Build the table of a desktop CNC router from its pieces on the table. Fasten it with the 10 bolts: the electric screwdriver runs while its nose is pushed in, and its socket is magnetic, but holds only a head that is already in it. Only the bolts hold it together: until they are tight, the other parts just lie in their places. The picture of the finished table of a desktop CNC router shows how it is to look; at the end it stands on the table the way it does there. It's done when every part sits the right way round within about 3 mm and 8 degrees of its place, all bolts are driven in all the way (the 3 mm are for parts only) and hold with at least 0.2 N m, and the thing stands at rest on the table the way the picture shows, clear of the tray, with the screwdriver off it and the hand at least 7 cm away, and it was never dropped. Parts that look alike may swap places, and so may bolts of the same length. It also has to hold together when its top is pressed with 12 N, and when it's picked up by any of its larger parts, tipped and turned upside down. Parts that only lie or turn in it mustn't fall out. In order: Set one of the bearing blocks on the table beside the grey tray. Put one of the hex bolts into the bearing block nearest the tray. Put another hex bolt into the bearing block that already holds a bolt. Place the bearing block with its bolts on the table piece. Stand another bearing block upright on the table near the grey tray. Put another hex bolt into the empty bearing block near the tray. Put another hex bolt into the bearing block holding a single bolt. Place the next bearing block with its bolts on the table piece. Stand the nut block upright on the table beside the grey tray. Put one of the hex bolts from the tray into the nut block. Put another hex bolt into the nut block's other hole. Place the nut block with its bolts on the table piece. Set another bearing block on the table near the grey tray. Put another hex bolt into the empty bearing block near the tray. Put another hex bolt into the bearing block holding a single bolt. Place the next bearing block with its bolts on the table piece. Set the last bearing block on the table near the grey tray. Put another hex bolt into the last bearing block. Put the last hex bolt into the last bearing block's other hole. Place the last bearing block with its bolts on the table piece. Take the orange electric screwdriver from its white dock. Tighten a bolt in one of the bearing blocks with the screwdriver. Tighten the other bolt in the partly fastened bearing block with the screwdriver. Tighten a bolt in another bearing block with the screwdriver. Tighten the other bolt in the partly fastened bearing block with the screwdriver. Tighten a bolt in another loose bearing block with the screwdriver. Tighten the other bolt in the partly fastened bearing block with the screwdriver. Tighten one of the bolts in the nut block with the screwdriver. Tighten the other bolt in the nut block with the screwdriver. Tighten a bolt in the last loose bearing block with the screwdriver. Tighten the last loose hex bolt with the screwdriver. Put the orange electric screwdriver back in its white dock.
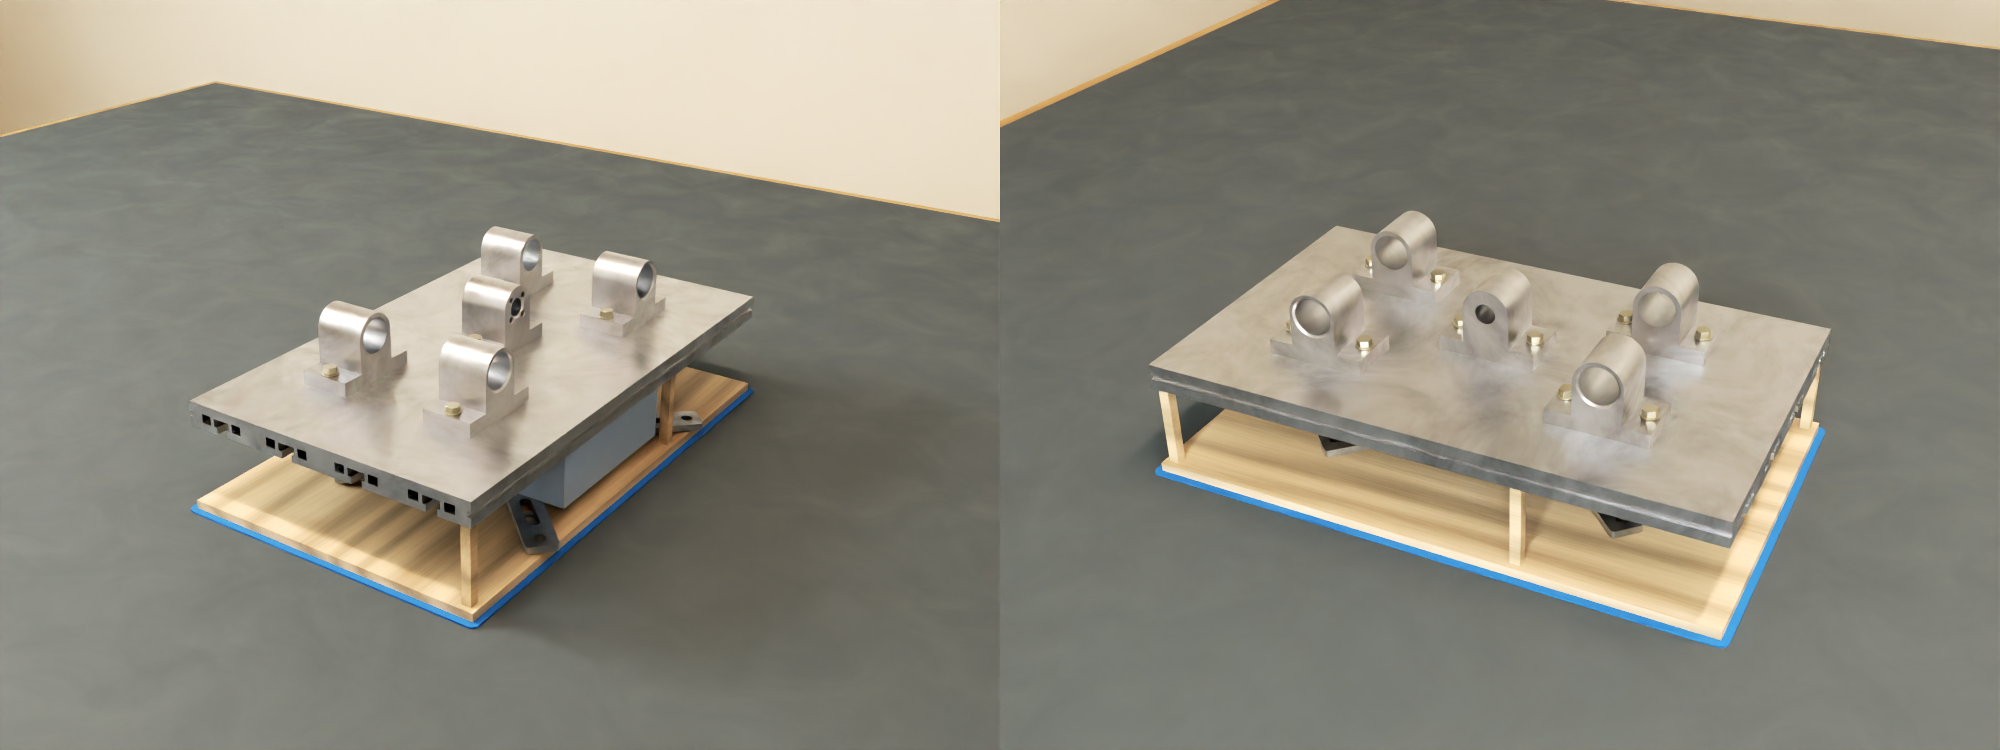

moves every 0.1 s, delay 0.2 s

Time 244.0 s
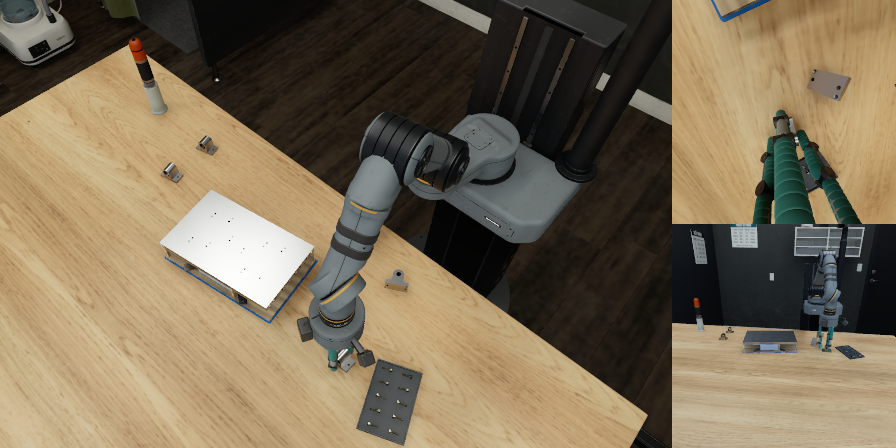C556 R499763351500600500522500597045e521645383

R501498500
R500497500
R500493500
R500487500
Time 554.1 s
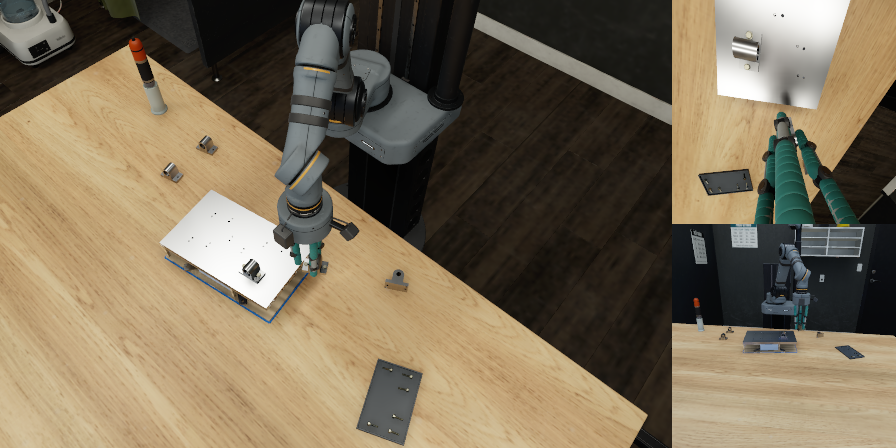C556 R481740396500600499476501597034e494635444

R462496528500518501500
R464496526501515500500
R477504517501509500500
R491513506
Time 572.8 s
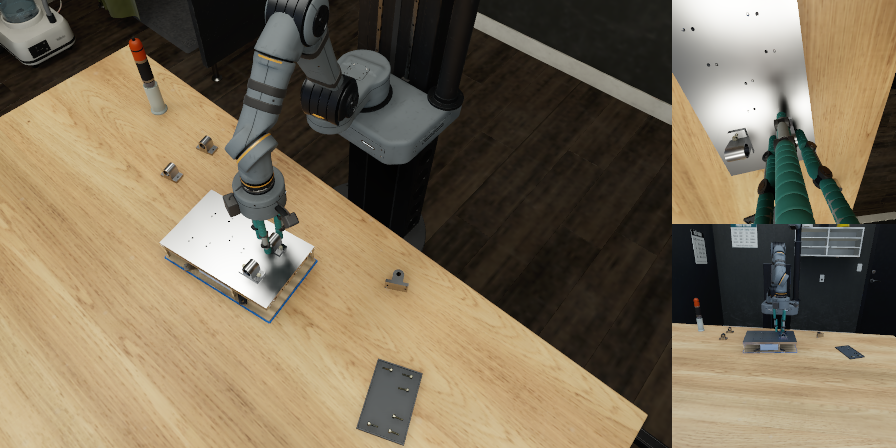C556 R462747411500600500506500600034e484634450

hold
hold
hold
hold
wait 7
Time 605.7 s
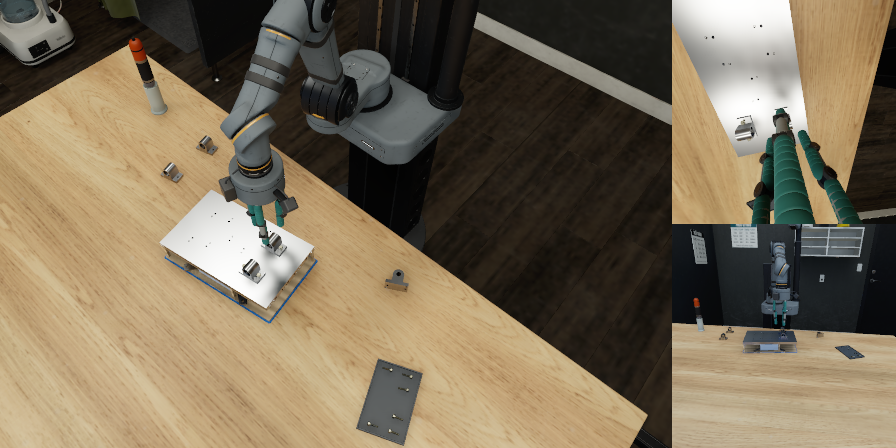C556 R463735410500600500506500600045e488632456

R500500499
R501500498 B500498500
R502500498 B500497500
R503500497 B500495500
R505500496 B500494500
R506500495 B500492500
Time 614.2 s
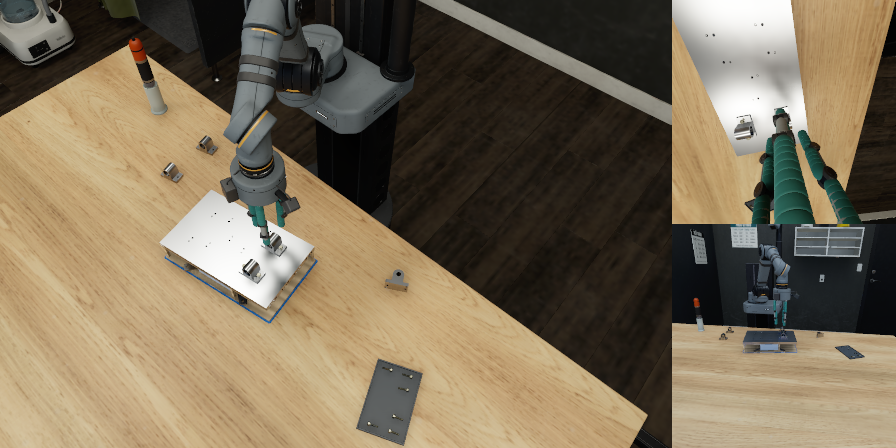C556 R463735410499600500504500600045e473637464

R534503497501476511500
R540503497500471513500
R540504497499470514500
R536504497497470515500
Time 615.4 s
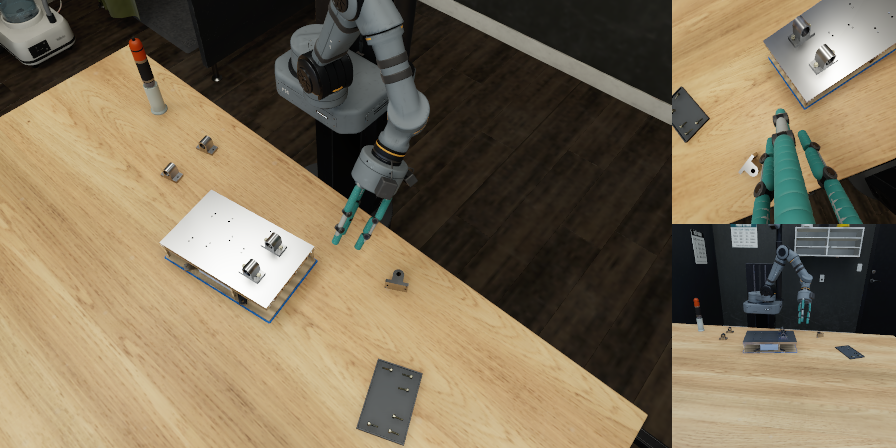C556 R510740406462581455410478537045e514636470

R549513496490472509500
R546520496492475507500
R538528495494480507500
R524528494497487505500
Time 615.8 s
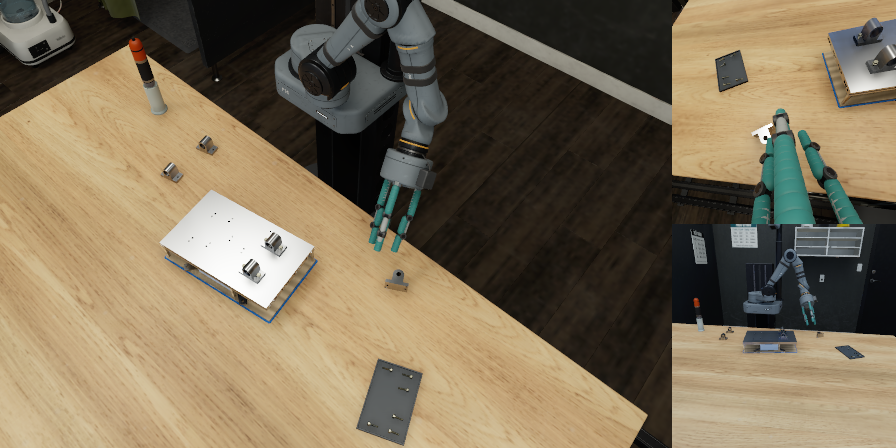C556 R530747405475568431406467501045e529642469

R512522493499493502500
R502513494499497501500
R498506496500499500500
R499502497
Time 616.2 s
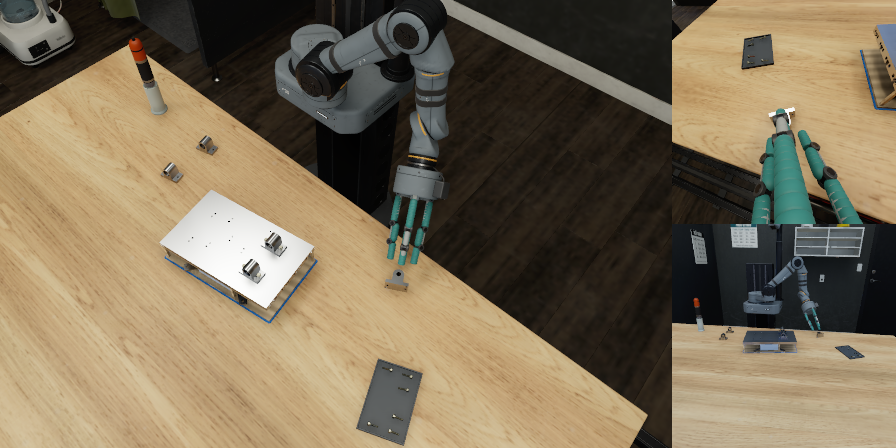C556 R536757402480564426408461490045e539652465

hold
R499501500
hold
hold
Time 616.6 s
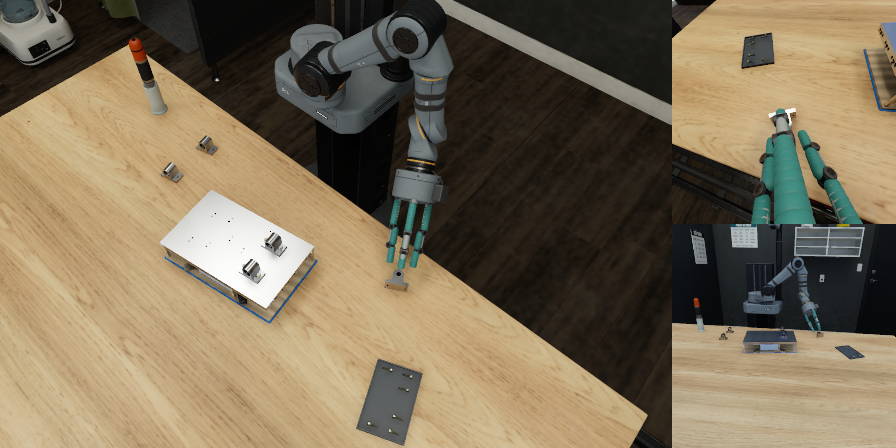C556 R536757402481564426408461490045e538653465

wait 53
R500501498
R498505493
R496509488
R495510487
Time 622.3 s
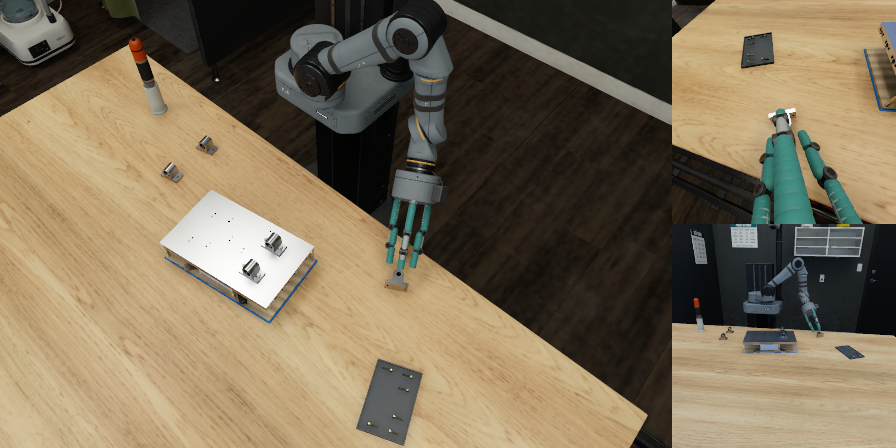C556 R536758400481565426408461490045e538654463

R496508490
R499504495
R499501498
R500500500
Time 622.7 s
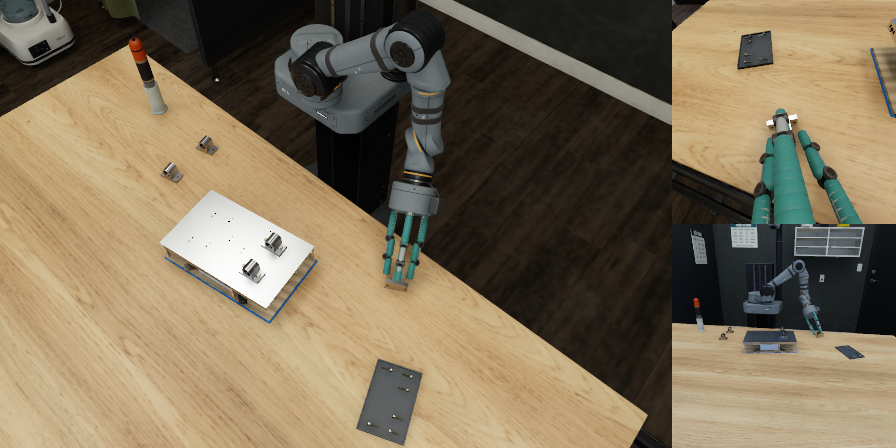C556 R534762396481565426408461490045e537657459

R500500500500500500482
hold
hold
hold
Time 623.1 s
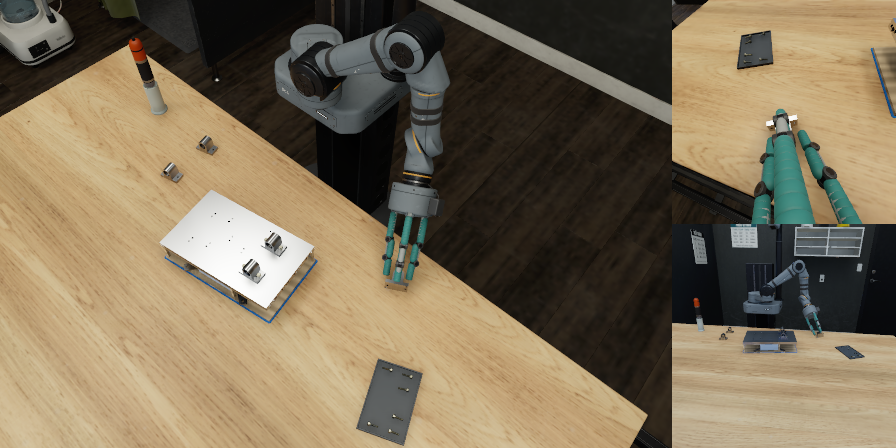C556 R534762396481565426408461490036e537657459

hold
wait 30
R500499500
R500495500
R500491501
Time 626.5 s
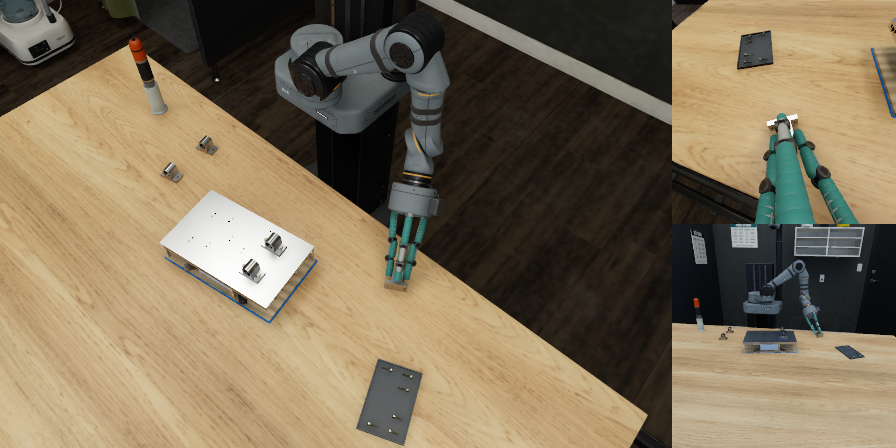C556 R534762396481565426408461490030e537657459

R500487501
R500485500
R500490500
R500497500
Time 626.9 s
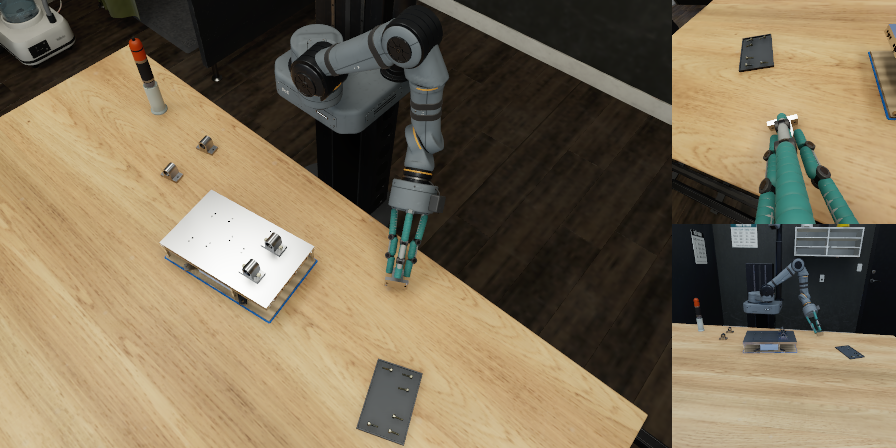C556 R534757396481565426408461490030e534652462

hold
hold
hold
hold
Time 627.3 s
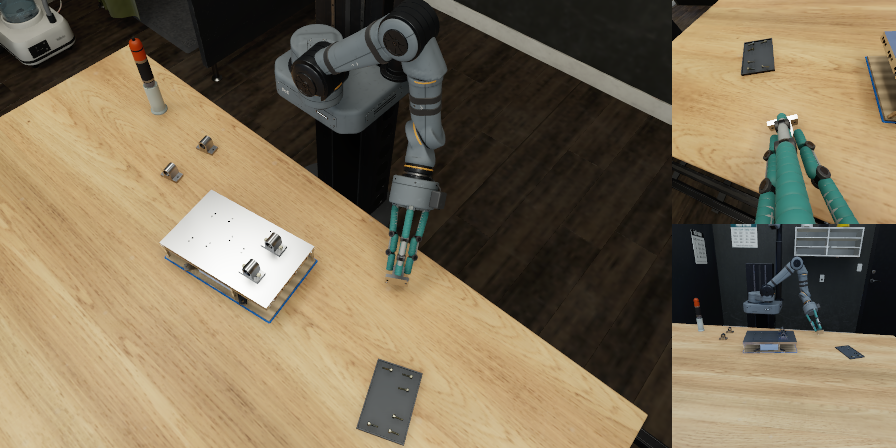C556 R534756396481565426408461490030e534652462

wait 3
B500506500
B500517500
B500530500
B500542501
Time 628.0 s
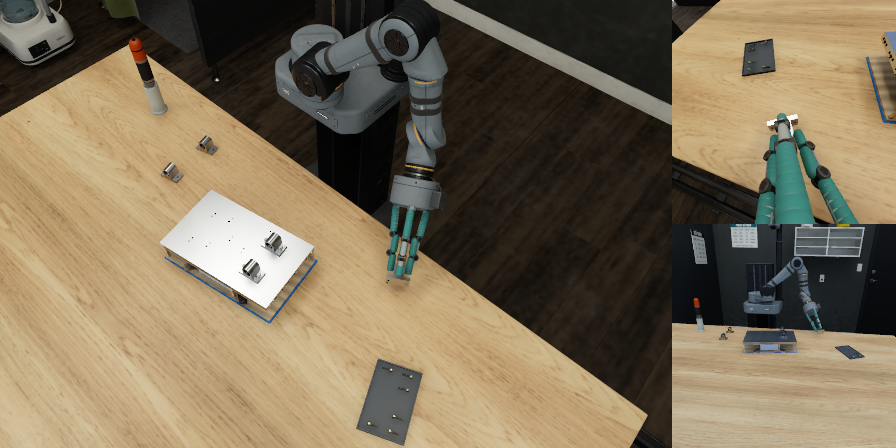C556 R536755395481564426408462490030e536652460

B500551501
B500558501
B500561501
B500562500
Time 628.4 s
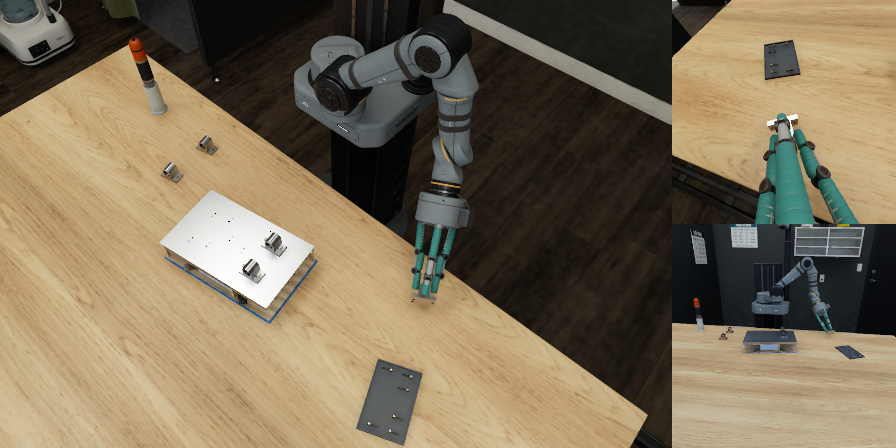C556 R552756380481565426408462490030e552652445

B500560500
B500555501
B500548501
B500539500
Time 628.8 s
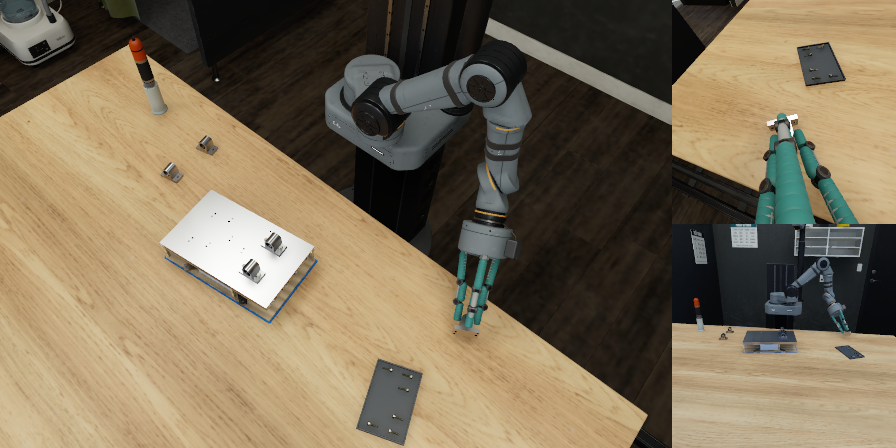C556 R570756363481565426408461490030e567652431

B500527500
B501514500
hold
hold
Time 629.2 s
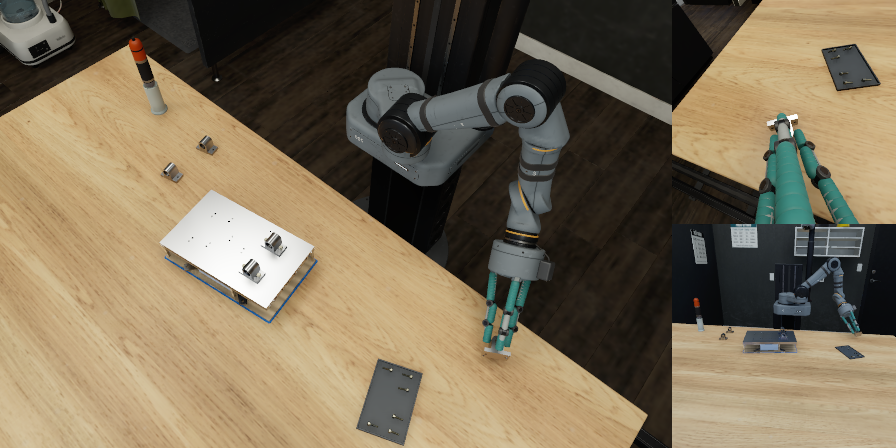C556 R582756352481565426408461490030e581652418

hold
hold
hold
hold
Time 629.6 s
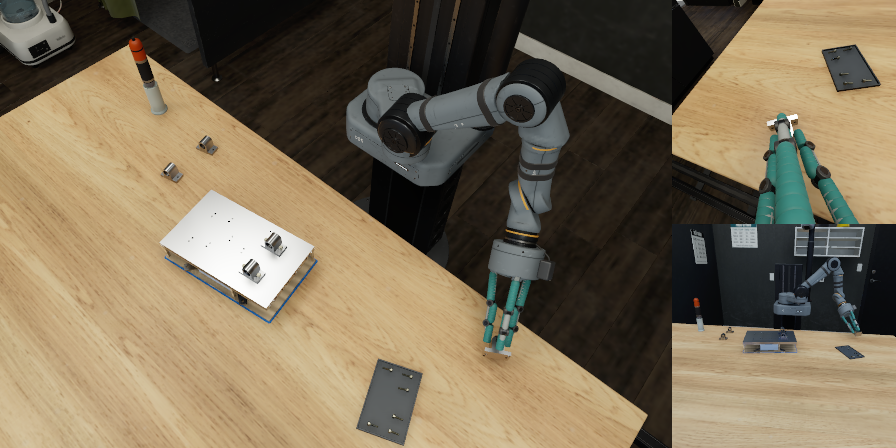C556 R581756353481565426408461490030e580652419

hold
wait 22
R498499500501500501500
R495498501502501502500
R491496501504502503500
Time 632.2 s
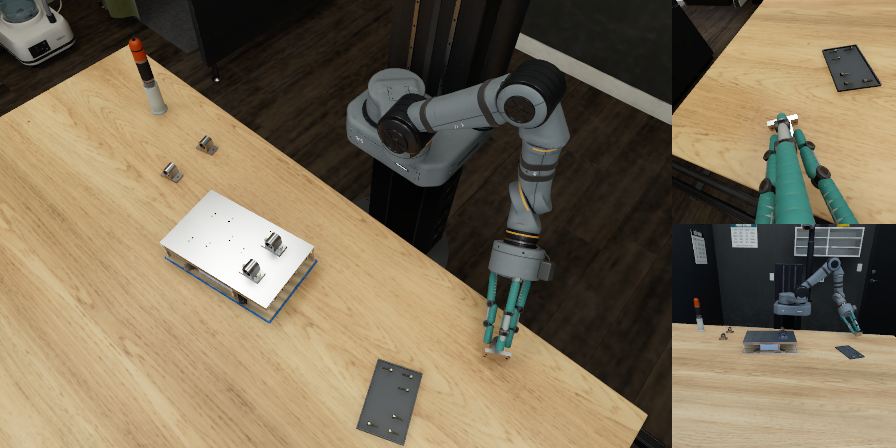C556 R581756353481565426408461490030e581652418

R486494502506502506500
R478495503510503510500
R473496503514505513500
R474498503515505513500
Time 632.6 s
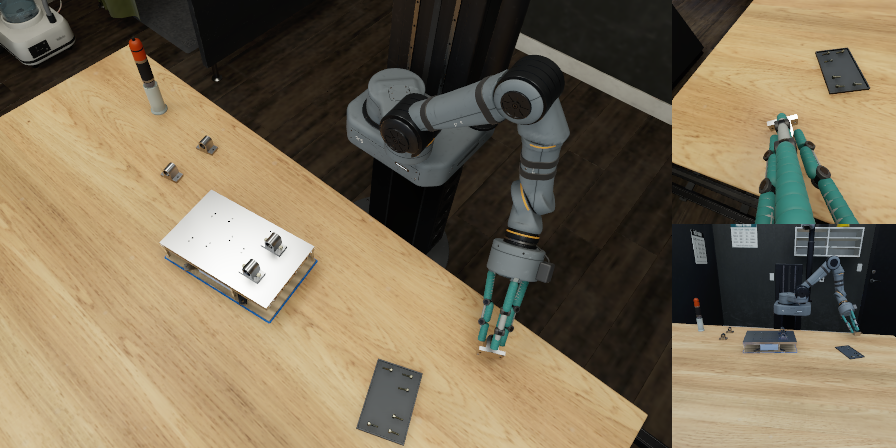C556 R576754354474569432411456489030e578648418

R475499503516504512500
R474498503517503510500
R474499503517503509500
R473499503518502508500
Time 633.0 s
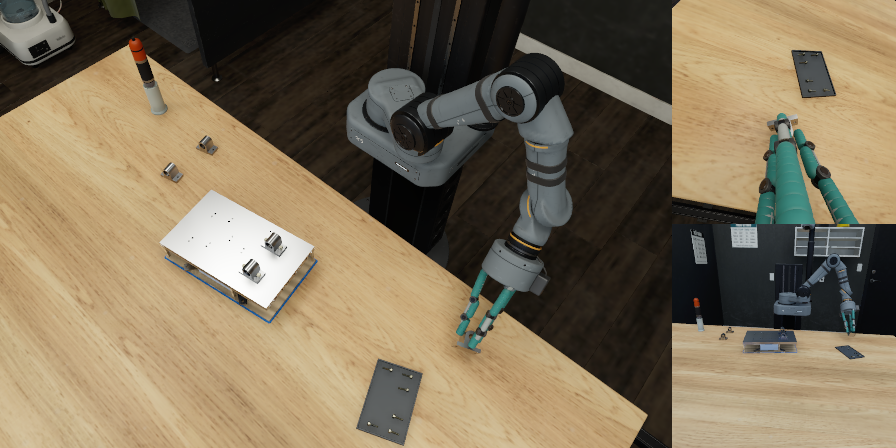C556 R564753355457577452419444482030e575646414

R473499503519502506500
R471499502520502503500
R469500502521501500500
R467500503521500496500
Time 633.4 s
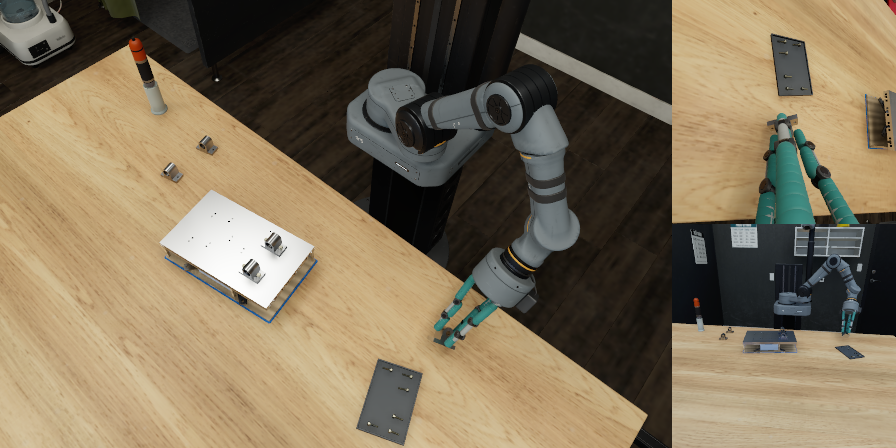C556 R553752357448583477423444469030e570649408

R466501504521500492500
R465501504521500489500
R463501504520500485500
R462501503518500481500
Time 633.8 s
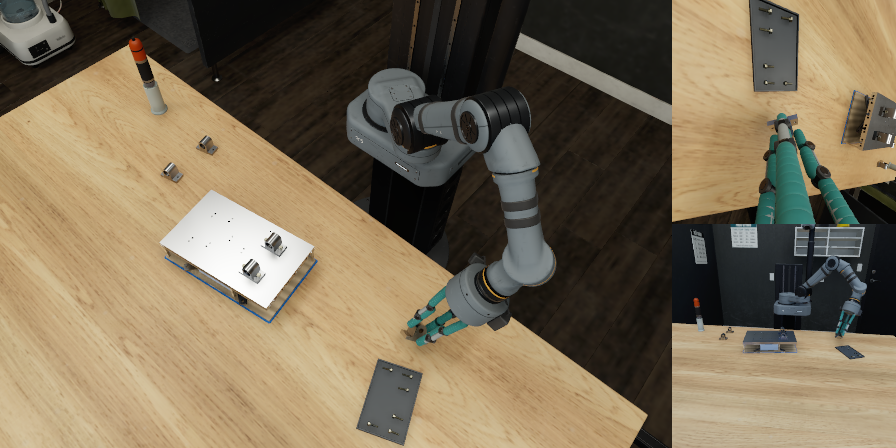C556 R538753358456590506419463455030e555653399

R460501504517500479500
R460503505515500479500
R465507505512500481500
R478511503507500488500
